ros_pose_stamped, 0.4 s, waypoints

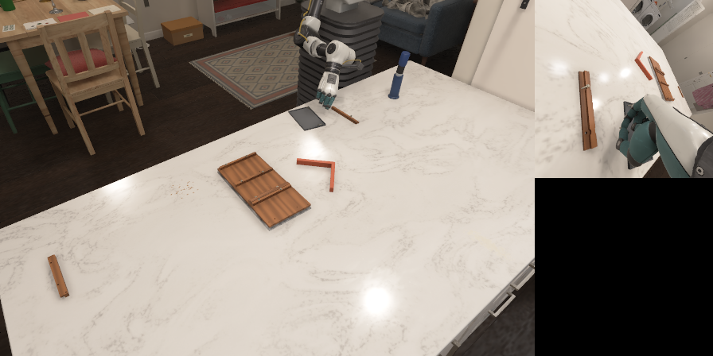R 489 -576 30, -14 -16 -98, 73 -69 1, 0, tips 18 38 106, 19 51 108, 7 43 71, -10 40 64, -22 39 57. Base. Camera 1413 -1541 832, -60 43 -67, 59 81 -1
pose: {position: {x: 0.4885, y: -0.5762, z: 0.0296}, orientation: {x: 0.913, y: 0.394, z: -0.094, w: 0.047}}
gripper: {position: 0.0000}
thumb: {thumb_x: 0.0177, thumb_y: 0.0380, thumb_z: 0.1058}
index: {index_x: 0.0192, index_y: 0.0513, index_z: 0.1076}
middle: {middle_x: 0.0066, middle_y: 0.0430, middle_z: 0.0713}
ring: {ring_x: -0.0102, ring_y: 0.0404, ring_z: 0.0636}
little: {little_x: -0.0216, little_y: 0.0394, little_z: 0.0572}
base: {forward: 0.0000, left: 0.0000, turn_left: 0.000}

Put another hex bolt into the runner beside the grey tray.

pose: {position: {x: 0.5178, y: -0.5594, z: 0.0329}, orientation: {x: 0.841, y: 0.516, z: -0.135, w: 0.088}}
thumb: {thumb_x: 0.0176, thumb_y: 0.0383, thumb_z: 0.1058}
index: {index_x: 0.0190, index_y: 0.0500, index_z: 0.1064}
middle: {middle_x: 0.0065, middle_y: 0.0432, middle_z: 0.0716}
ring: {ring_x: -0.0102, ring_y: 0.0404, ring_z: 0.0637}
little: {little_x: -0.0206, little_y: 0.0394, little_z: 0.0582}
base: {forward: 0.0000, left: -0.0001, turn_left: 0.000}
